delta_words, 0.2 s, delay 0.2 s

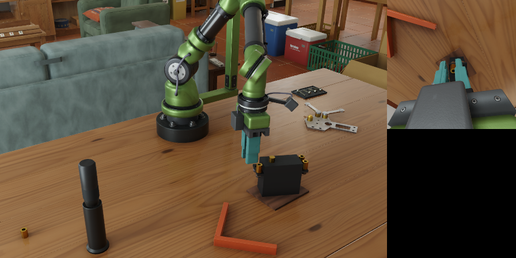R 132 523 880, 0 100 0, -24 0 97, 17. Camera 647, 0 46 89, 100 0 0

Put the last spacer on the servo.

R left 88 up 1 near 23 ccw 12 open 7
